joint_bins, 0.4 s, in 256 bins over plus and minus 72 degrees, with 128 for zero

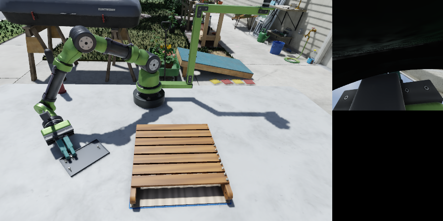R joints 54 58 -8 90 46 94 4, 388 -281 21, 71 56 -42, -62 78 0, 10. Camera 838 10 551, -80 8 -60, 7 100 5

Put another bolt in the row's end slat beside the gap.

127 126 128 130 128 128 129 0
